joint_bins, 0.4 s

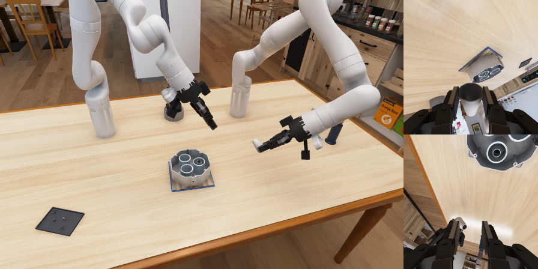R joints 52 16 18 112 -45 30 -86, 421 45 1002, 23 50 -83, -96 0 -27, 32. L joints -11 47 0 84 -37 84 -8, 498 227 918, -32 -67 -67, 64 -67 37, 33. Camera 1028 -170 1438, -76 24 -61, 28 96 2

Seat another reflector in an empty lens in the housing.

116 130 115 133 95 118 151 95 144 133 132 144 95 137 67 71
